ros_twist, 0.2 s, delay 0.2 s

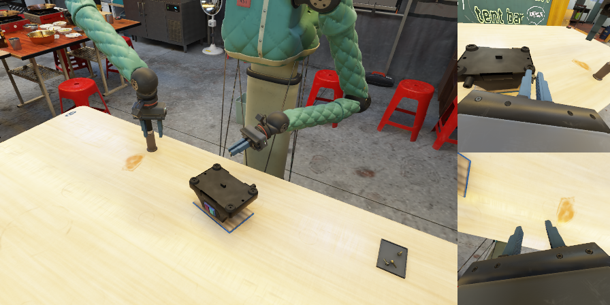R 614 -165 182, 0 0 -100, 50 -87 0, 46. L 514 122 149, 84 -46 -29, -50 -86 -7, 11. Camera 1282 542 797, -70 -40 -60, -50 86 2

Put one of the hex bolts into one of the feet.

right_twist: {linear: {x: 0.000, y: 0.000, z: 0.000}, angular: {x: 0.00, y: 0.00, z: 0.00}}
right_gripper: {position: 0.046}
left_twist: {linear: {x: 0.092, y: -0.037, z: -0.006}, angular: {x: -0.12, y: 0.04, z: 0.04}}
left_gripper: {position: 0.000}
